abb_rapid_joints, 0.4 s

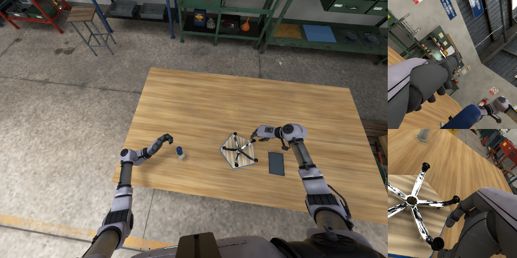R joints -1 42 88 76 -71 -68, 407 -434 99, 0 0 -100, 50 87 0, 21, tips 15 21 125, 23 72 126, 5 44 74, -11 40 66, -27 38 59. L joints 3 13 73 117 -81 -22, 394 99 182, -35 -93 8, -92 33 -20, 0, tips 65 -96 79, 24 -81 105, 5 -84 111, -14 -78 106, -33 -69 91. Torso joints 563. Base. Camera 215 -7 890, 36 -4 -93, -12 -99 0
T_ROB_R: MoveAbsJ [-1.4,41.7,87.9,75.8,-70.9,-68.0], vmax, fine, tool0;
T_ROB_R: g_MoveTo 21.5;
T_ROB_R: Set_thumb [15.2,21.3,124.5];
T_ROB_R: Set_index [22.7,71.8,125.9];
T_ROB_R: Set_middle [5.0,43.7,74.1];
T_ROB_R: Set_ring [-11.3,40.3,65.8];
T_ROB_R: Set_little [-27.1,37.8,59.2];
T_ROB_L: MoveAbsJ [3.2,13.0,72.6,116.6,-80.5,-22.3], vmax, fine, tool0;
T_ROB_L: g_MoveTo 0.0;
T_ROB_L: Set_thumb [64.5,-95.7,79.4];
T_ROB_L: Set_index [24.1,-80.5,105.0];
T_ROB_L: Set_middle [5.0,-84.3,111.3];
T_ROB_L: Set_ring [-13.9,-78.3,105.5];
T_ROB_L: Set_little [-32.9,-68.6,91.1];
Set_torso [563.2];
Set_base [0.0,0.0,0.0];

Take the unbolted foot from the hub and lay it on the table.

T_ROB_R: MoveAbsJ [1.3,37.8,80.8,73.4,-70.8,-73.6], vmax, fine, tool0;
T_ROB_R: g_MoveTo 21.7;
T_ROB_R: Set_thumb [15.2,21.0,124.6];
T_ROB_R: Set_index [23.0,71.9,125.9];
T_ROB_R: Set_middle [5.0,43.7,74.2];
T_ROB_R: Set_ring [-11.4,40.3,65.9];
T_ROB_R: Set_little [-27.1,37.8,59.3];
T_ROB_L: Set_thumb [64.3,-95.4,79.5];
T_ROB_L: Set_index [24.4,-80.7,105.1];
T_ROB_L: Set_middle [5.0,-83.8,111.1];
T_ROB_L: Set_ring [-13.6,-78.4,105.4];
T_ROB_L: Set_little [-32.5,-68.8,91.2];
Set_base [-0.2,-0.1,0.0];
